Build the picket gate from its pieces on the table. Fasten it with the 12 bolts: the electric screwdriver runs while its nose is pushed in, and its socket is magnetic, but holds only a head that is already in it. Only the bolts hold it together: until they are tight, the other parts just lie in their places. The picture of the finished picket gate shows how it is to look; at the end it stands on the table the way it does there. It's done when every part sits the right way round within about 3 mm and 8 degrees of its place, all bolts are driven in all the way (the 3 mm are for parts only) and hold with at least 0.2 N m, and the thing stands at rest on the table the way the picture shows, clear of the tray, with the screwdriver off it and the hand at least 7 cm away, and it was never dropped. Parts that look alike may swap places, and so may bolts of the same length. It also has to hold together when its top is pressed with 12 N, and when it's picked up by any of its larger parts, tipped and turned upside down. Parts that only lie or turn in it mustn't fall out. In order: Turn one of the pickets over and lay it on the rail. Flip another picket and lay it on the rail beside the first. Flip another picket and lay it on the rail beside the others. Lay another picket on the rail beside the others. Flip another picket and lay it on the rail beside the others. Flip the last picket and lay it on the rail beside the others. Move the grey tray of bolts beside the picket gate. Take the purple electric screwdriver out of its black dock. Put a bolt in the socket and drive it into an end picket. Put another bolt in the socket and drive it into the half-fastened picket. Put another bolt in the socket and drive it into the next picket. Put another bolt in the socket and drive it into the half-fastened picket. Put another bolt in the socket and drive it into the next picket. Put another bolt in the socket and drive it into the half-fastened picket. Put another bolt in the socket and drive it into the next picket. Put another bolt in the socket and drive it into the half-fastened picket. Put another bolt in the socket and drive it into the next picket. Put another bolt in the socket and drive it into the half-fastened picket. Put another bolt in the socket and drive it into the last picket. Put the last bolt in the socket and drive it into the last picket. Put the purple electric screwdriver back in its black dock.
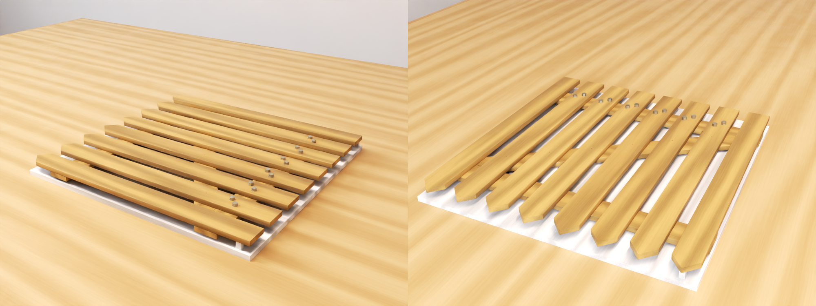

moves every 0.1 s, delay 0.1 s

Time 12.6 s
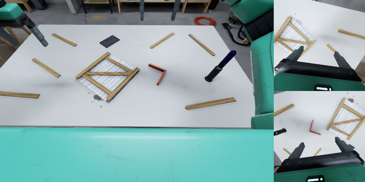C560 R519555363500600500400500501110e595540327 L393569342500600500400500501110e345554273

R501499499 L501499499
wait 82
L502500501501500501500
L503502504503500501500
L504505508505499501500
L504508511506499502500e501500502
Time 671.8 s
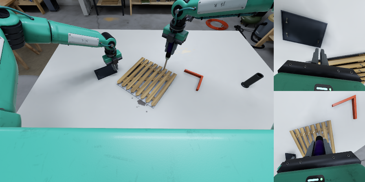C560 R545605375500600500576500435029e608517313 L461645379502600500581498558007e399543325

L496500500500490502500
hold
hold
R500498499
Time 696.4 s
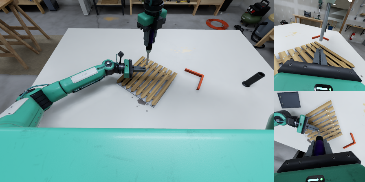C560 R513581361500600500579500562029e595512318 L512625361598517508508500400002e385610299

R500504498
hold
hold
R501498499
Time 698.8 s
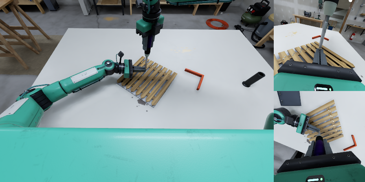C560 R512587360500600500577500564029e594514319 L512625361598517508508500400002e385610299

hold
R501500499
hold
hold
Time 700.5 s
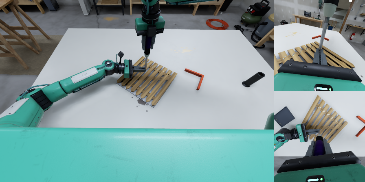C560 R512587361501600500600499510029e592511318 L512625361598517508508500400002e385610299

R500498499501541500500
R500498499501539500500
R500499499501533500500
R500499500501524500500
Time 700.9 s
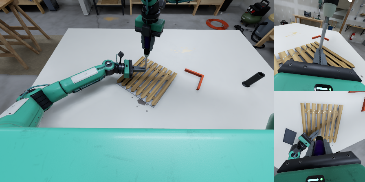C560 R512587361500600500588499453029e589506316 L513625361598516508508500400001e386611299

R500499500501512500500
hold
R501499499501500500500
hold
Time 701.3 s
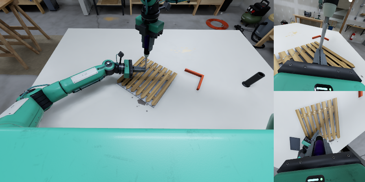C560 R512587361501600499576499435029e588504316 L512626361598517508508500400001e385610299

hold
hold
hold
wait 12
L500499499501500500514
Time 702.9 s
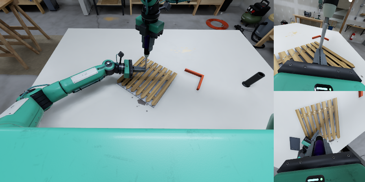C560 R512588361501600500576499435029e588505316 L513626361598517508508500400001e385610299

hold
L500499499500500500500
hold
hold
L501499499
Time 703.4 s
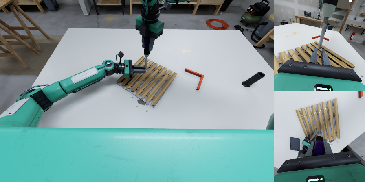C560 R512588361501600500576500435029e588504316 L513626361598517508508500400015e385611299

hold
L499499499
L495498499
R500499499 L487497499500500501500
R501499499 L478497498499500502494
R508502502 L468500498496499506500
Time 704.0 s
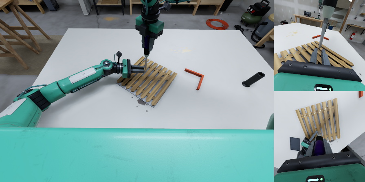C560 R512588361501600500576500435029e588504316 L509625361598517508508500400015e384610298

R517505505e508504500 L460504499493499513500
R528510510 L456509501489497519500
R539514515 L453513502485495525500
R545516518 L453515502482492527500
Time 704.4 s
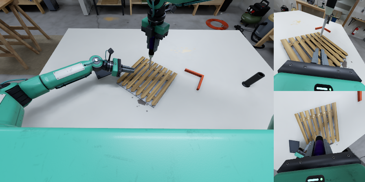C560 R520591365501600500576500435029e592506315 L492628361592538508513489401008e372597297

R547517519 L454513503481489526500
R541516516 L457513502480486524500e492455509
R533514512 L459511502479483523500
R522510507e508508500 L460509502480480522500
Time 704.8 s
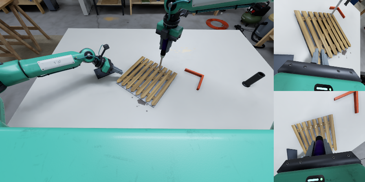C560 R538599372501600500576500435029e603512314 L473634362571570507537471412008e364575300

R511507503 L462509501482479521500
R504503500 L463510501483477521500
L464509501484475520500
L466507501486473519500
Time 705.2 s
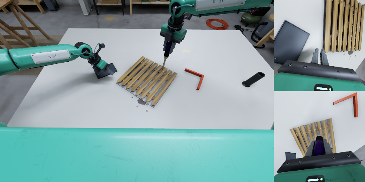C560 R542602374501600500576499435029e606514314 L457638363545589504571467438008e364563302

L467506501488472517500
L469506501490471517500
L471506502492470516500
L474505501494471515500e509489509
